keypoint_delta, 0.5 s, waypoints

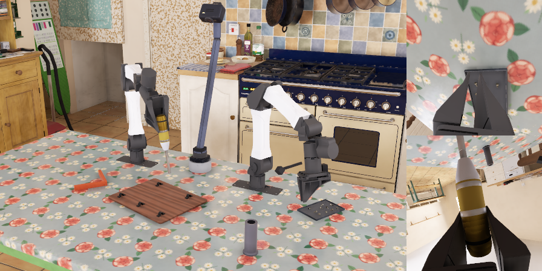R -152 556 1730, 40 39 -83, 91 -9 40, 36. L 345 765 1574, 8 97 -21, -20 23 95, 15. Camera 1600, 0 32 95, 100 1 0

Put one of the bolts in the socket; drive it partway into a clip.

R500500500509499504490501496 L538520530497499544513511559
